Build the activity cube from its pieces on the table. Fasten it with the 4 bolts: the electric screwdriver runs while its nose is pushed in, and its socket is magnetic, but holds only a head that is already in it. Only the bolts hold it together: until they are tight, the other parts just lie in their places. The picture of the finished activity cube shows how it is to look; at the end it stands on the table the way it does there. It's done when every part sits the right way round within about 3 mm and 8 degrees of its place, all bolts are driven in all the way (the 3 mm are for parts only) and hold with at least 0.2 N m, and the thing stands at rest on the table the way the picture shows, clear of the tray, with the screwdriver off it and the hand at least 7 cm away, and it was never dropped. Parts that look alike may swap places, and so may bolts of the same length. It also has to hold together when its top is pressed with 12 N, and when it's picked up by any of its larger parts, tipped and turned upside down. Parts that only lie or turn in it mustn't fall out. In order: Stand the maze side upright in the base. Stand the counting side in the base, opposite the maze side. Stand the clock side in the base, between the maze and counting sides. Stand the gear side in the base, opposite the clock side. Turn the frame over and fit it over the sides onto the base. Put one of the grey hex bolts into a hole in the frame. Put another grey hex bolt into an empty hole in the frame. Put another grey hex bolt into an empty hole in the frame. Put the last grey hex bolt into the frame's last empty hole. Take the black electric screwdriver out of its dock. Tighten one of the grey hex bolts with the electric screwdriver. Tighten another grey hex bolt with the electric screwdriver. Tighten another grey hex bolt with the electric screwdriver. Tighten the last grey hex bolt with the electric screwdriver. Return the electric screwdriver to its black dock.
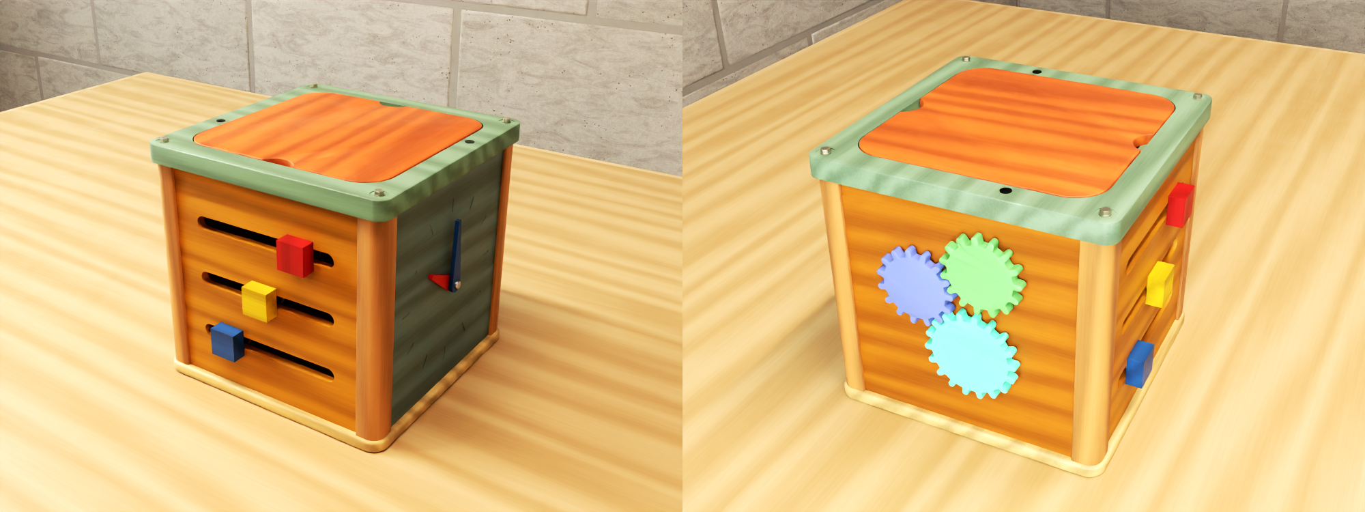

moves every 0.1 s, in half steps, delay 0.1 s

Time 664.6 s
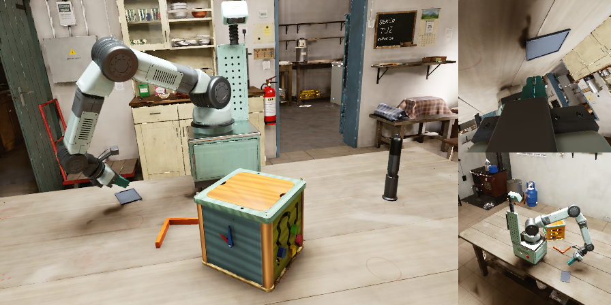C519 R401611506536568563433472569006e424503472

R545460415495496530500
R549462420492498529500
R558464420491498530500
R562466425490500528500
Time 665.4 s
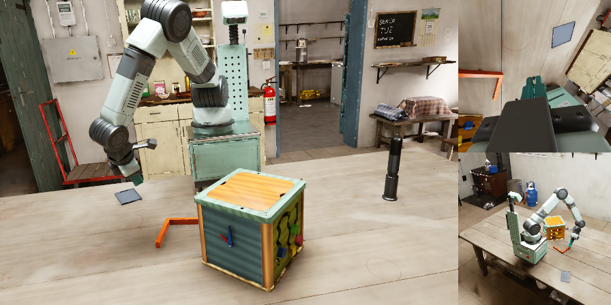C519 R424596474502583555447454571006e464480465

R588470445482502518500
R592470450481502516500
R594470455480502515500
R597468463477502513500
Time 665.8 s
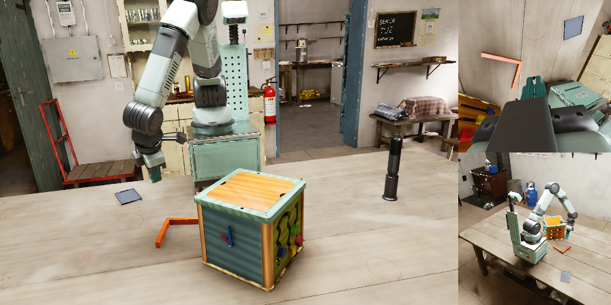C519 R442590462490589544454457578006e481472471

R596468470477504512500
R598468475478504509500
R596472481476504505500
R601472487476506503500
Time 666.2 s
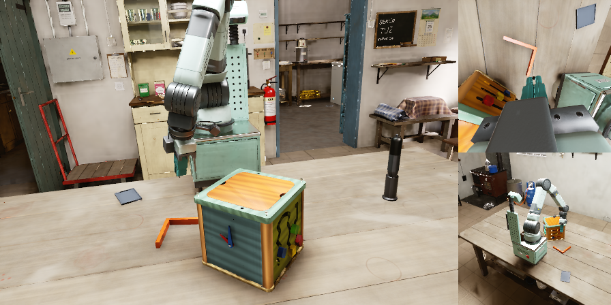C519 R462583455482594529459466585006e495464483

R602472497474506500500
R602472506475506497500
R600474513475506493500
R603480519475508491500
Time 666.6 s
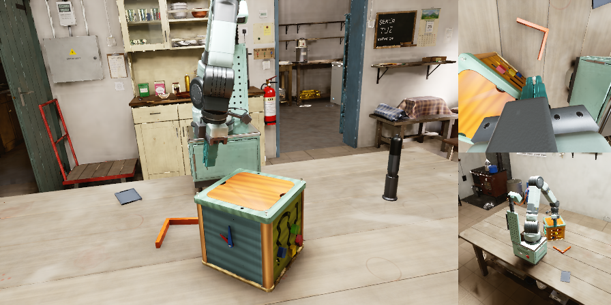C519 R483578454482598512463482591006e501457498

R592490519476508488500
R562506514483506490500
R533516506490504491500
R512512502
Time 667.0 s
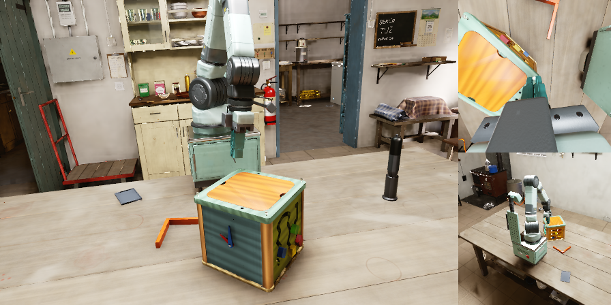C519 R501576458489599497467499594006e501453510

hold
hold
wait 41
R501502502
R505504502498500501500
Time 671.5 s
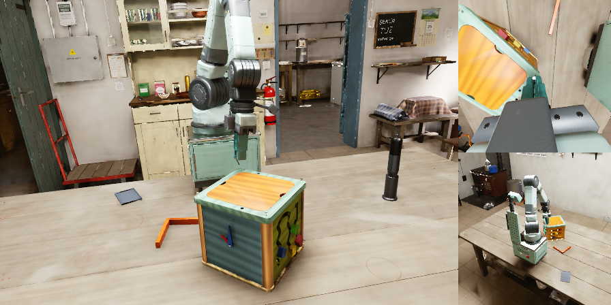C519 R503577458491599495468502595006e502453509

R508506503499500503500
R508508503499500503500
R505508502
R502510499
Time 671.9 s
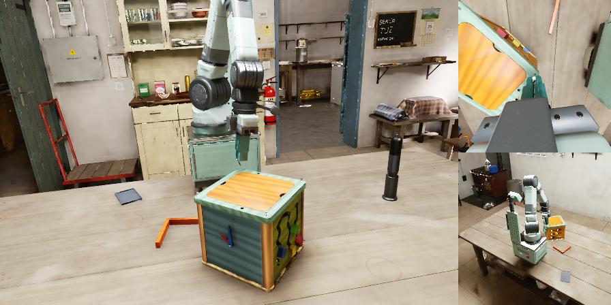C519 R504578459489599494468502595006e503454509

R501510497
R500508500
R500506500
R497506499
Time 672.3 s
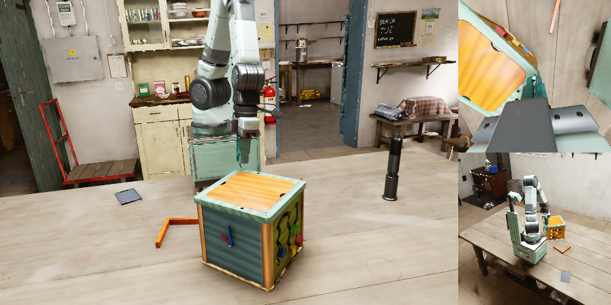C519 R504580458489599494468502595006e505454508

R497504499
R498504501
R498504501
R500500500
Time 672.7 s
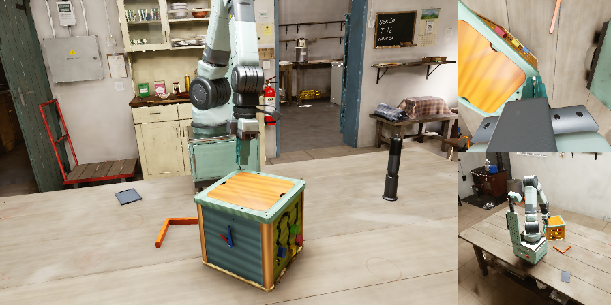C519 R504581458489599494468502595006e505455507

hold
hold
hold
hold
